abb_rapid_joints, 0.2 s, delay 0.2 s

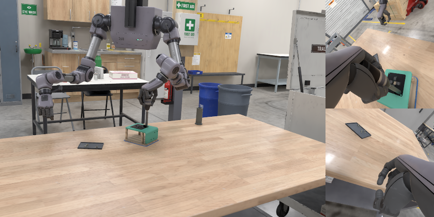R joints 16 9 81 33 -71 -35, 543 -262 63, -7 7 -100, 84 55 -2, 2, tips 15 34 109, 22 59 110, 5 43 74, -11 40 66, -27 38 59. L joints 8 20 116 52 -95 -42, 452 252 195, 1 -2 -100, -47 88 -2, 25, tips 14 -28 124, 22 -68 125, 5 -68 125, -12 -43 56, -28 -40 51. Torso joints 527. Base. Camera 2007 773 560, -94 -27 -23, -28 96 6
T_ROB_R: MoveAbsJ [16.3,8.8,81.3,33.4,-70.9,-35.0], vmax, fine, tool0;
T_ROB_R: g_MoveTo 2.0;
T_ROB_R: Set_thumb [15.2,34.1,108.8];
T_ROB_R: Set_index [21.9,58.7,109.7];
T_ROB_R: Set_middle [5.0,43.4,74.3];
T_ROB_R: Set_ring [-11.3,40.3,66.1];
T_ROB_R: Set_little [-27.1,37.8,59.3];
T_ROB_L: MoveAbsJ [7.8,19.7,116.1,52.3,-95.4,-41.9], vmax, fine, tool0;
T_ROB_L: g_MoveTo 24.9;
T_ROB_L: Set_thumb [14.4,-28.0,123.7];
T_ROB_L: Set_index [22.4,-68.0,125.0];
T_ROB_L: Set_middle [5.0,-67.8,125.2];
T_ROB_L: Set_ring [-11.8,-42.8,55.6];
T_ROB_L: Set_little [-27.7,-39.8,50.9];
Set_torso [527.0];
Set_base [0.0,0.0,0.0];

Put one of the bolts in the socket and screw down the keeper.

T_ROB_R: MoveAbsJ [16.2,8.8,81.5,33.4,-71.0,-34.9], vmax, fine, tool0;
T_ROB_R: g_MoveTo 2.1;
T_ROB_R: Set_thumb [15.3,33.9,108.9];
T_ROB_R: Set_index [21.7,59.4,110.0];
T_ROB_R: Set_middle [5.0,43.5,74.4];
T_ROB_R: Set_ring [-11.4,40.3,66.2];
T_ROB_R: Set_little [-27.1,37.8,59.4];
T_ROB_L: MoveAbsJ [7.6,19.4,115.6,51.8,-95.5,-42.3], vmax, fine, tool0;
T_ROB_L: g_MoveTo 10.1;
T_ROB_L: Set_thumb [19.4,-58.0,111.7];
T_ROB_L: Set_index [21.4,-52.1,120.2];
T_ROB_L: Set_middle [4.0,-54.8,120.2];
T_ROB_L: Set_ring [-11.6,-42.2,56.1];
T_ROB_L: Set_little [-27.3,-39.1,51.4];
Set_base [0.0,0.1,0.0];
